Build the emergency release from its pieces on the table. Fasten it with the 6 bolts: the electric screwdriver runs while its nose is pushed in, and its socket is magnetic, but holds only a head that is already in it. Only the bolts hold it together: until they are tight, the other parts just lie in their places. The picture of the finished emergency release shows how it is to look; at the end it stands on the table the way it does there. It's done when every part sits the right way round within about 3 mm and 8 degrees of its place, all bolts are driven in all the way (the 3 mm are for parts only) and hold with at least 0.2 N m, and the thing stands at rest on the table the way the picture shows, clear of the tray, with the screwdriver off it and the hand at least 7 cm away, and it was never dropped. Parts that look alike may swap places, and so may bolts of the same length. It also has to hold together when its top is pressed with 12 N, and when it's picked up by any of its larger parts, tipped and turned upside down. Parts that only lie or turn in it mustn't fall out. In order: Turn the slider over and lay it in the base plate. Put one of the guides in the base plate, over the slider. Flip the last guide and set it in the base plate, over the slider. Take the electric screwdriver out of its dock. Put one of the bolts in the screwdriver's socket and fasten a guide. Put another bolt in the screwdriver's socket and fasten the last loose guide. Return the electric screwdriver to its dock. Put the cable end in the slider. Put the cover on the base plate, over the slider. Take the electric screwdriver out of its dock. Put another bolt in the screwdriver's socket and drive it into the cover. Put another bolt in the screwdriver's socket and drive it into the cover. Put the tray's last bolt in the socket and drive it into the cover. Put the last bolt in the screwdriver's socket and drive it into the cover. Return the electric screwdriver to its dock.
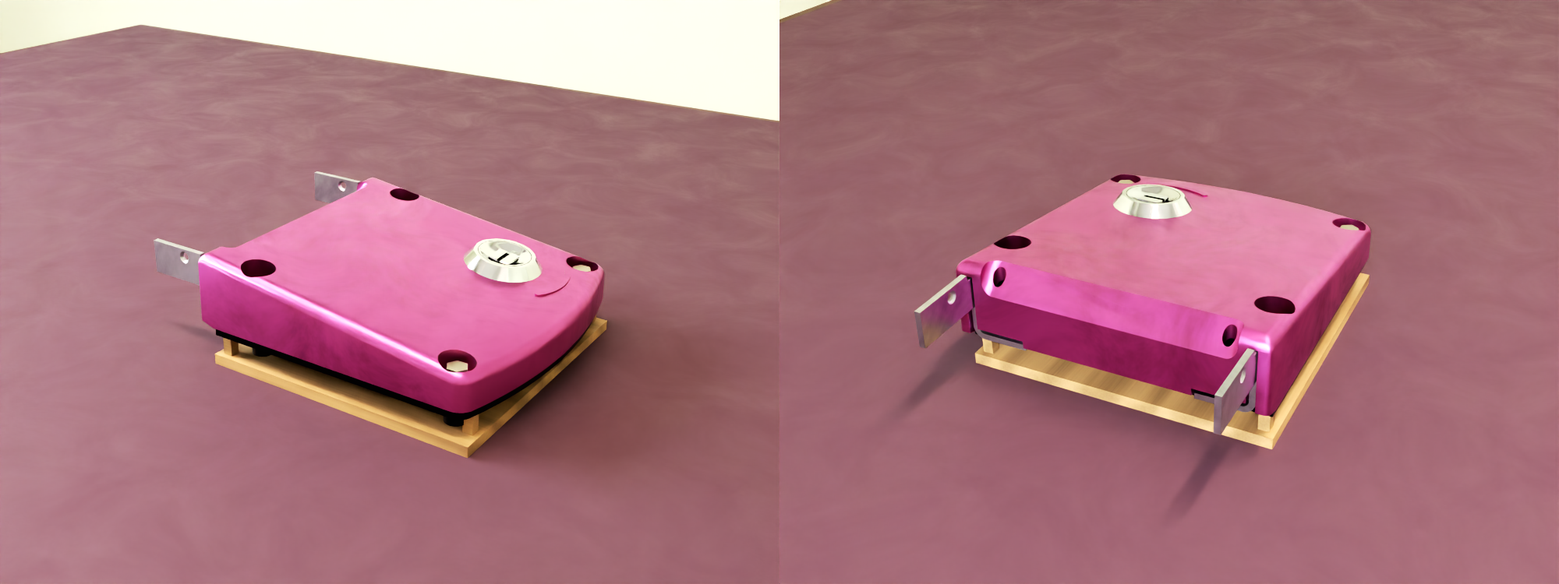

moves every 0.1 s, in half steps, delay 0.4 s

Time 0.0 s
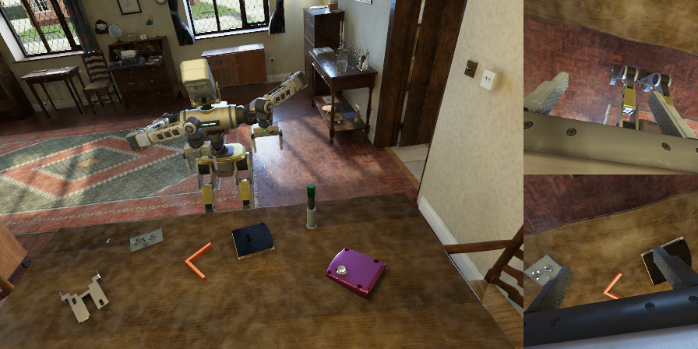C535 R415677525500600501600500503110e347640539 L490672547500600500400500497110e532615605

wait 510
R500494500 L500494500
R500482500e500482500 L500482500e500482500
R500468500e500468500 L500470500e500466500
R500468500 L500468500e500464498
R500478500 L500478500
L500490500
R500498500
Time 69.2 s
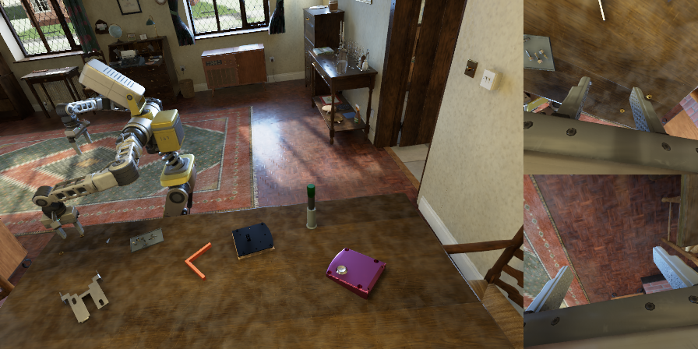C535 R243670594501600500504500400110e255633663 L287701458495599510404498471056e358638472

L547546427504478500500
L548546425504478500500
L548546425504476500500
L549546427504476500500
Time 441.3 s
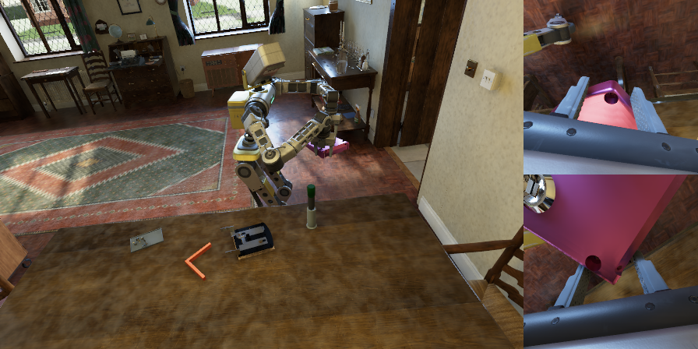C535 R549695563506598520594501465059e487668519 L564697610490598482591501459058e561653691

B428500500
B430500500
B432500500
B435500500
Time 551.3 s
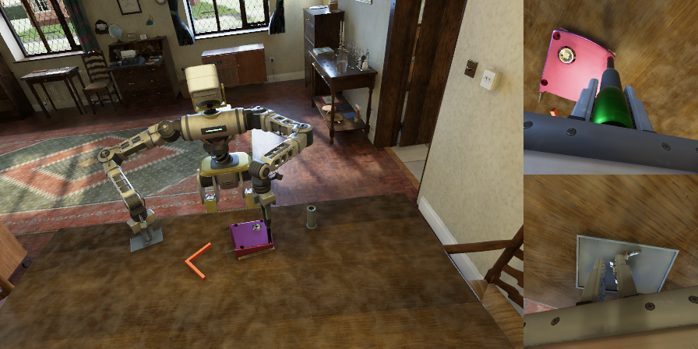C535 R344741488500600500429501430015e304661543 L484699464502600501544500410035e528644521

L500506502
L500512500
L500516500
L500516500
L502516502
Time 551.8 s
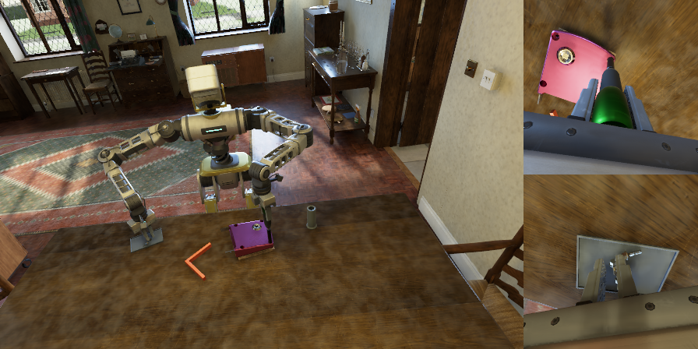C535 R344741488500600500429501430015e304661543 L484700465502600501543500410035e528644521

L502516502
hold
L502516500
L502518500
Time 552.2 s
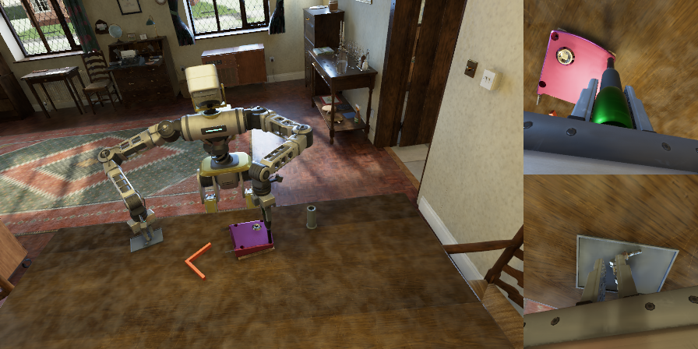C535 R344740488500600500429500430015e304661543 L484701464502600501544500410035e528645521

hold
hold
hold
L500518502
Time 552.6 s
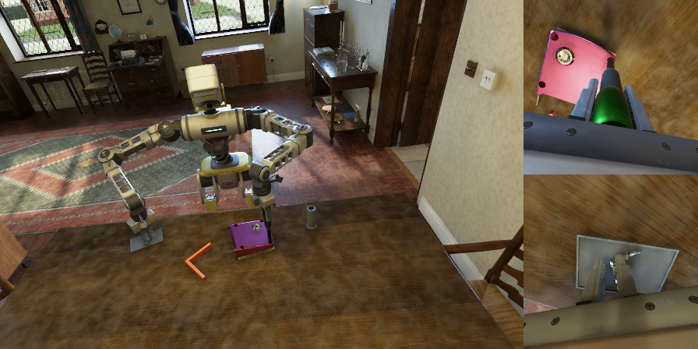C535 R344741488500600500429500430015e304661543 L484701465502600501544500410035e528645521

hold
hold
L502518500
hold
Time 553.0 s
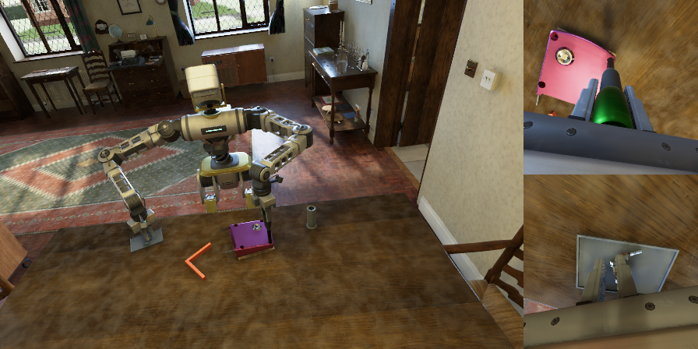C535 R344741488500600500429501430015e304661543 L484701464502600501544500410035e528645521

hold
hold
hold
L502516502
